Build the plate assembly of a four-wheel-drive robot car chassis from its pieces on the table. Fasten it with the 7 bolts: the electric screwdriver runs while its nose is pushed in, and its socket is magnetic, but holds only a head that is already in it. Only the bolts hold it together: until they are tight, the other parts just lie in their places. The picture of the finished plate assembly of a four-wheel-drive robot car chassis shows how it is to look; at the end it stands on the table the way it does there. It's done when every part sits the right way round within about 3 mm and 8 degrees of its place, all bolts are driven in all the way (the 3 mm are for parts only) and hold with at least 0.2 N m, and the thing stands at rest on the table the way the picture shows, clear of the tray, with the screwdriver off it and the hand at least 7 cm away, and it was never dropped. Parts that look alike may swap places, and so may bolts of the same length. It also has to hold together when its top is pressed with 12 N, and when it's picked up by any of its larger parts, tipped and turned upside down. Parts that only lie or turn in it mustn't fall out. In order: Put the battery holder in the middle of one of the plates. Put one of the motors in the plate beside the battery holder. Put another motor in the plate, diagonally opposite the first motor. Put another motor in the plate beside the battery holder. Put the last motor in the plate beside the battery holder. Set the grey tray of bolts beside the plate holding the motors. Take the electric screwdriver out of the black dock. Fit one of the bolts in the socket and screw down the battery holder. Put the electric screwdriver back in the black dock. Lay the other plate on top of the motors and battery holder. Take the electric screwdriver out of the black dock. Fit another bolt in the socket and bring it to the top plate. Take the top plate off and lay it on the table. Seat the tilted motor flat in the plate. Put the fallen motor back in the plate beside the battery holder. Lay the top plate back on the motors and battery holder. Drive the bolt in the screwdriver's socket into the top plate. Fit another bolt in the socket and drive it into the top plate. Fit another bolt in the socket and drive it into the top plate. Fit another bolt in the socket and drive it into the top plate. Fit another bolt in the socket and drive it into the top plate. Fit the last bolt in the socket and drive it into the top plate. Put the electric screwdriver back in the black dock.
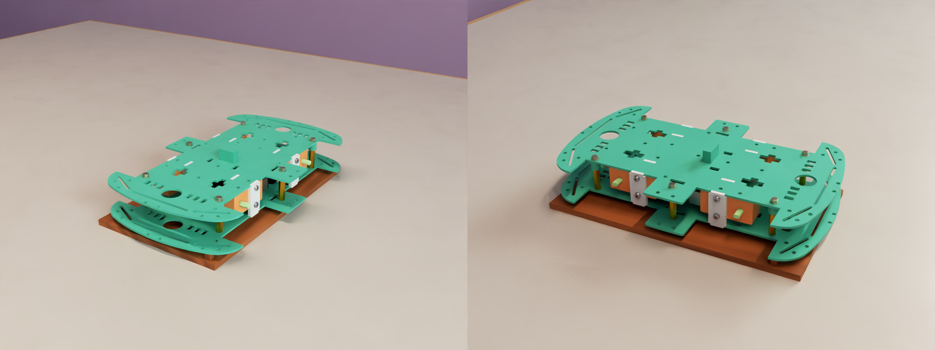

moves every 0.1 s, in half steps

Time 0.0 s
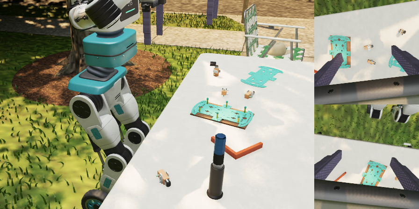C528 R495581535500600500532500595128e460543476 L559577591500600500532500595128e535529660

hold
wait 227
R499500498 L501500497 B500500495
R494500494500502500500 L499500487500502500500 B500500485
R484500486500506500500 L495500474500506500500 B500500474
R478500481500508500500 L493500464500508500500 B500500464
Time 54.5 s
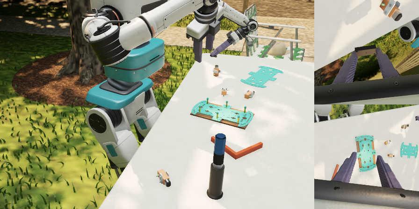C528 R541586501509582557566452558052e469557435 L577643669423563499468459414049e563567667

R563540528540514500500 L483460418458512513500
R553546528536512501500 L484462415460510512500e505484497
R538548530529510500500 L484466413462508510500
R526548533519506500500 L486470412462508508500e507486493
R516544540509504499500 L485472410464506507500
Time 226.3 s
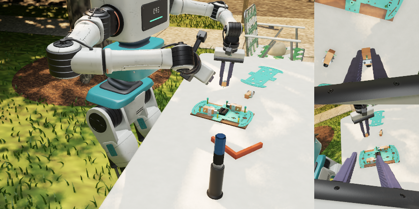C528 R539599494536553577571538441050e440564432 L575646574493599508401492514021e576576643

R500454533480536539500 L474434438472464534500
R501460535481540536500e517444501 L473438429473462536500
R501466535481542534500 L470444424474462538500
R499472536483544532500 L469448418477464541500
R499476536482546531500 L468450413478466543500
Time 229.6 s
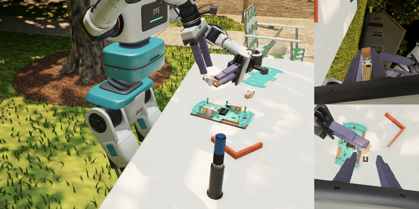C528 R545604512534594497456513411050e482521453 L553615509427508432510403478021e571603623

R504508500
R507518500499498498500
R511526502498496497500
R514532503498496497500
R514534500
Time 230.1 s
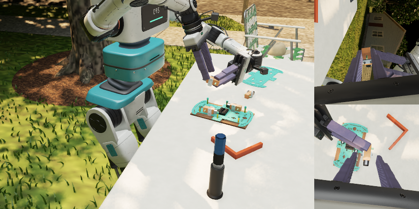C528 R548611512536593496458513410050e486524454 L553615509427508432510403478021e571603623

R512530500499498498500
R509524499
R507518500 L500500500
R507514500
R504512500
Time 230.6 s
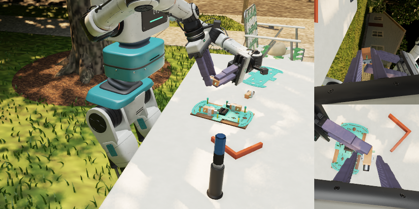C528 R550616512536593496459512410050e489527454 L553615509427508432510403478021e571603623

R504510500
hold
hold
R498500501500500500460
R498500501500500500460
R500500500500500500460
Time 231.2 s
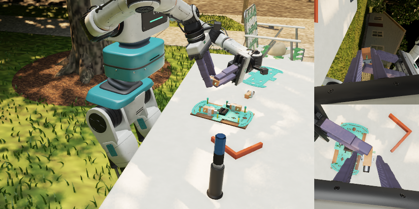C528 R550617512536593496459512410050e490528454 L553615509427508432510403478021e571603623

hold
R500500500500500500467
R500500500
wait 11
L500500500500500500515
hold
hold
hold
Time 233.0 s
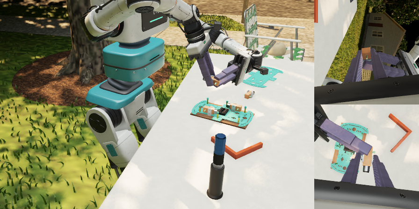C528 R550617512536593496459513410032e490528454 L553615509427508432510403479032e570603623

hold
hold
hold
L504500502
L507500507
L515498516
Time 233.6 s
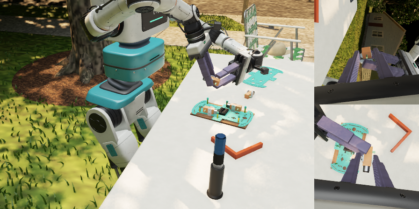C528 R550617512536593496459512410032e490528454 L554615511427508432510403479036e571603623

L524498523
L531496530
L537496536
L540498541
L539498539
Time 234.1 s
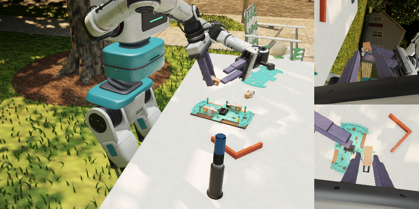C528 R550617512536593496459512410032e490528454 L564614520427508432510403479036e571601628

L528498529
L517498520
L508498509
hold
hold
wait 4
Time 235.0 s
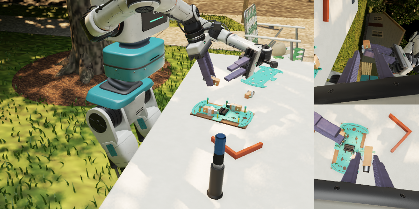C528 R550617512536593496459512410032e490528454 L567614524427508432510403479036e572599629

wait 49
L500500500500500500540
R506500501499500498500 L504502502502500496540
R512502504496502498500 L508502509508500490540
R524512508492506495500e532492532 L517502520515500479540
R538522511488508493500 L529504534522502467527
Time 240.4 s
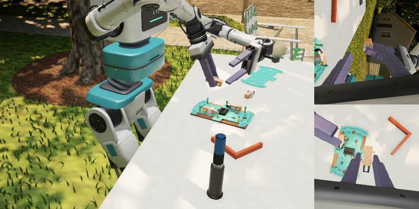C528 R554619513538592491456510411032e494527458 L570614527429522433498404471076e573596631

R547532515487508494500 L540510551528502458500
R553544516487508494500 L549516561532504453500
R553558516487508494500 L555522571533504455500
R546570513488506493500 L557528577533506455500
R536574512490504492500e547546551 L561534580533506455500
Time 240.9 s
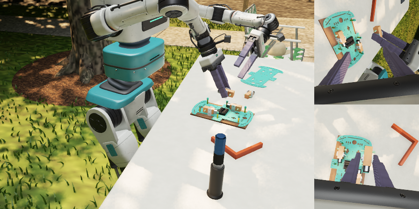C528 R568635517542588477450501413032e510535473 L584620546446568450459427445085e577580640

R527572509491504494500 L561538577532506458500
R518566505495504496500 L560544575532506461500
R511556502496504498500 L561550573532508461500
R506540501 L556556569533508459500
R501524502 L552560569533508459500
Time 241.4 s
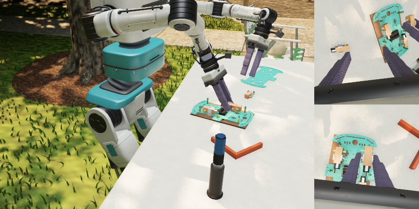C528 R572650519543586472448499415032e518547482 L601634566476595478434468432085e577573644

L546560561531508463500
L539558549529506467500
R500500500 L529546534522504474500
L516530518515504483500
L507514507508502490500
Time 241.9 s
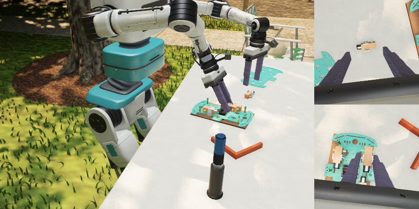C528 R572651519543586472448499415032e518548482 L609646576499600500427499432085e576574644

hold
L501500502500500500500
hold
hold
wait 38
R500504500
